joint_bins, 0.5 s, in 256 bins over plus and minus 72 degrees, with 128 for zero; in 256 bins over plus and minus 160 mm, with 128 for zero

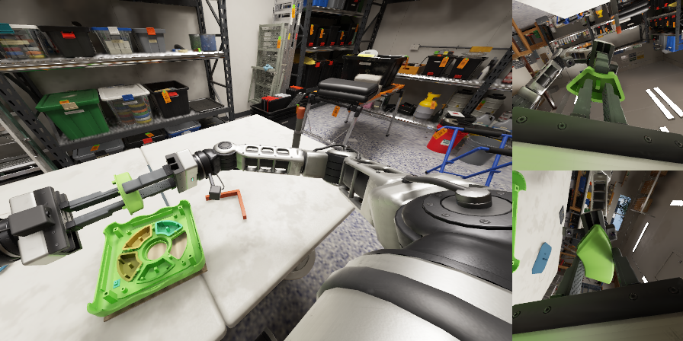R joints 57 45 -65 98 154 -43 154, 448 -13 250, 0 100 0, -50 0 87, 43. L joints 47 41 -52 98 140 -48 -106, 449 18 248, -1 -100 -2, 86 -2 50, 17. Torso joints 367. Base. Head -38 38. Camera 108 -53 493, 62 -49 -62, -62 -79 0

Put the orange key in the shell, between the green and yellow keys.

128 128 128 128 128 128 128 69 129 125 127 128 126 130 130 39 128 128 128 128 128 128
